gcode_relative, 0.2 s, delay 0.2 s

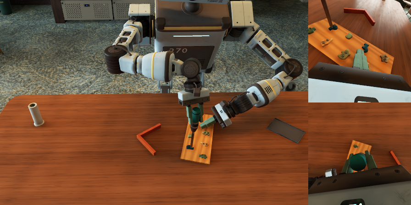R 582 -22 184, 40 11 -91, 26 -97 0, 33. L 446 47 22, 15 -85 -50, -98 -17 -1, 0. Base. Camera 1350 -199 893, -78 1 -63, 2 100 0

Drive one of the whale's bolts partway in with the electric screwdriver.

T1 G91 G1 X0.0 Y0.0 Z0.0 A0.0 B0.0 C0.0 S0.0
